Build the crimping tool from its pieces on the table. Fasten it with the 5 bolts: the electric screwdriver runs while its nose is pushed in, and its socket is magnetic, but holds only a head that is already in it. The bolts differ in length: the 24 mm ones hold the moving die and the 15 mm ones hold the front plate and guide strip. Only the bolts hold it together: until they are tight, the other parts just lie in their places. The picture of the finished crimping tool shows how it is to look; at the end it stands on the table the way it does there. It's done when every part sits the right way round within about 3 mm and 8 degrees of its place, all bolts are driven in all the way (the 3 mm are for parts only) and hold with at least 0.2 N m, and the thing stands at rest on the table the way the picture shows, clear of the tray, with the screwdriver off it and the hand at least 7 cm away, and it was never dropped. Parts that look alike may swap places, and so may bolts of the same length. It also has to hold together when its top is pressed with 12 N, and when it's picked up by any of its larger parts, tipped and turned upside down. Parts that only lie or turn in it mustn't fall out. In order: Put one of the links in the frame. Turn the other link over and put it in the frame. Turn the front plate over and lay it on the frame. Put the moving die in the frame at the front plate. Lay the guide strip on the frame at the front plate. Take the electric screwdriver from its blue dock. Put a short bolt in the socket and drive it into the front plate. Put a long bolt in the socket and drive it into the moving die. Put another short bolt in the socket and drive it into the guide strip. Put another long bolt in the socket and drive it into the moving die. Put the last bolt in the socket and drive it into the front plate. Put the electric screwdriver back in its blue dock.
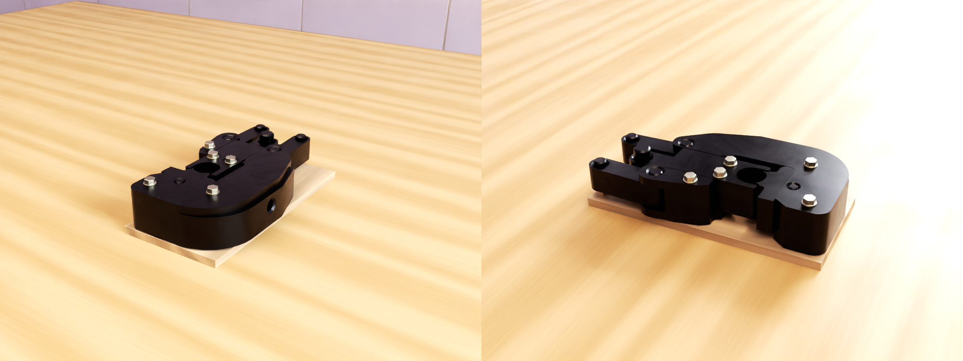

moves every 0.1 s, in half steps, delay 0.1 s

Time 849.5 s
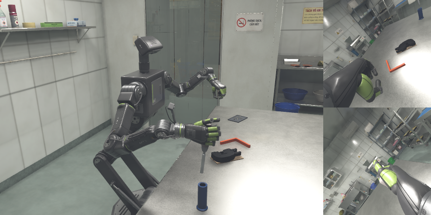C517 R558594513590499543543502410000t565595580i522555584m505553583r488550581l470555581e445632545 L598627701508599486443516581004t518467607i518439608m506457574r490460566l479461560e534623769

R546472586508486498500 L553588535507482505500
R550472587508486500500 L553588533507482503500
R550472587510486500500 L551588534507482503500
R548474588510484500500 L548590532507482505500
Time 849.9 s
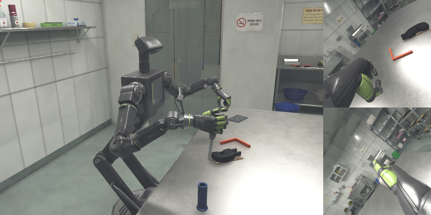C517 R569589532585495552552508415000t565595580i522555584m505553583r488550581l470555581e454634545 L610647709505600492433510573004t518467607i518439608m506457574r490460566l479461560e532628767

R546476588508484498500 L548586530505482505500
R544476587508486498500 L547578528505482503500
R544478587508486500500 L540562524506486501500
R546478588508486500500 L530544516504490501500
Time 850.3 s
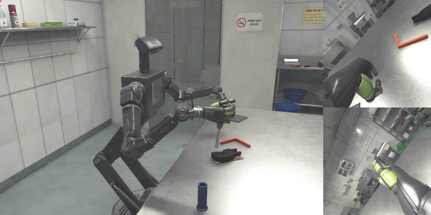C517 R579584552579490561561513422000t565595580i522555584m505553583r488550581l470555581e468636547 L620664715502600496424504565004t518467607i518439608m506457574r490460566l479461560e534632762

R547476590508486498500 L517524511502494500500
R546474588508484498500
R546474586508484500500 L498498500
R546474586508486500500
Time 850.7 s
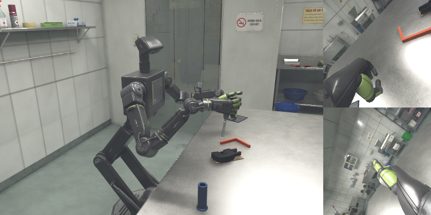C517 R590579571571485568570517431000t565595580i522555584m505553583r488550581l470555581e484638554 L622668717502600497422503563004t518467607i518439608m506457574r490460566l479461560e534633761

R546476588508486498500
R545478590508486498500
R544478588508486500500
R546476586508486500500
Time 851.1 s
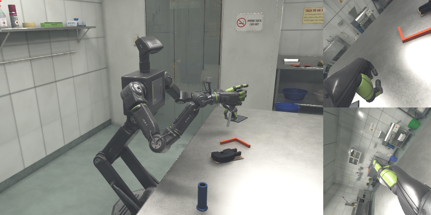C517 R600575591564480574577521440000t565595580i522555584m505553583r488550581l470555581e499637563 L622668717502600497422503563004t518467607i518439608m506457574r490460566l479461560e534633761

R543476583508486498500e558484540
R539478575508488498500
R531482559506490501500e538480524
R520484543504492499500e523476503
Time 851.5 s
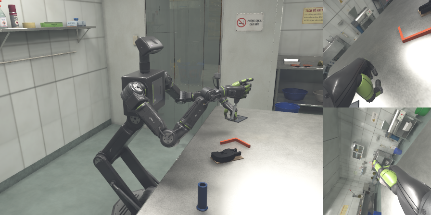C517 R609570608556475579583523449000t565595580i522555584m505553583r488550581l470555581e510633571 L622668717502600497422504563004t518467607i518439608m506457574r490460566l479461560e534633761

R509490523502496500500m500499498
hold
hold
hold
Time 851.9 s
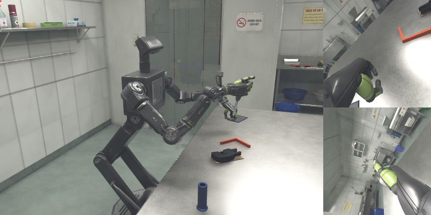C517 R611570611554473580584524451000t565595580i522555584m505552583r488550581l470555581e511632571 L622668717502600497422504563004t518467607i518439608m506457574r490460566l479461560e534633761

Ri500499499
hold
B500501500
B500508500
B501519500
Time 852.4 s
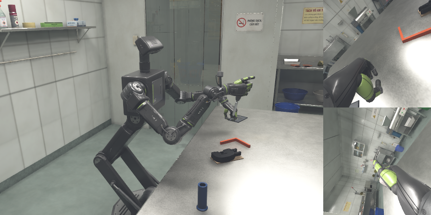C517 R611570611554473580584524451000t565595580i522555584m505552582r488550581l470555581e511632571 L622668717502600497422503563004t518467607i518439608m506457574r490460566l479461560e534633761

B501531500
B501540500
B501548501
B502553501
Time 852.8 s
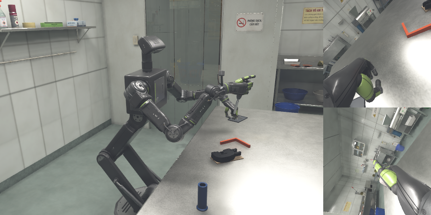C517 R615570621554473580584524451000t565595580i522555584m505552582r488550580l470555581e516632582 L627668727502600498422503563004t518467607i518439608m506457574r490460566l479461560e539633772

B502555500
B502554500
B501550500
B501544500
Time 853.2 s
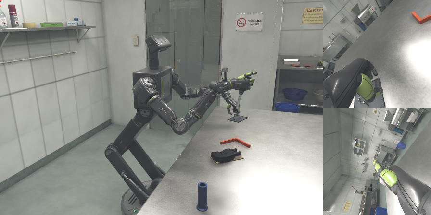C517 R624570644554474580584524451000t565595580i522555584m505552582r488550580l470555581e525632604 L636668750502600497422504563004t518467607i518439608m506457574r490460566l479461560e548633793

B501536500
B501525501
B500513501
hold
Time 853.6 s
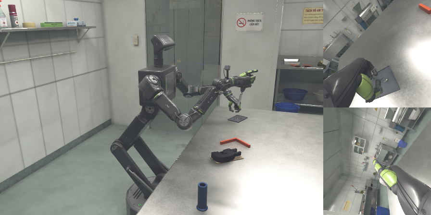C517 R631570660554474580584524451000t565595580i522555584m505552582r488550580l470555581e531632619 L642668766502600497422504563004t518467607i518439608m506457574r490460566l479461560e554633809

hold
hold
hold
hold
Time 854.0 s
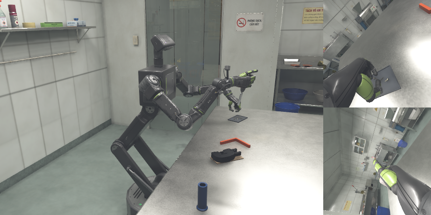C517 R630570658554473580584524451000t565595580i522555584m505552582r488550580l470555581e532632619 L642667764502600498422503563004t518467607i518439608m506457574r490460566l479461560e554633809

hold
hold
hold
hold
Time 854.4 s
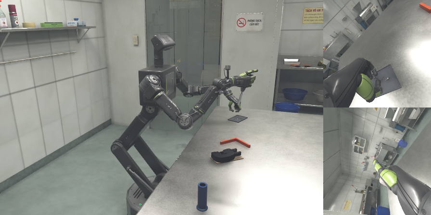C517 R631570660554474580584524451000t565595580i522555584m505552582r488550580l470555581e532632619 L642668765502600497422504563004t518467607i518439608m506457574r490460566l479461560e554633809

hold
hold
hold
hold
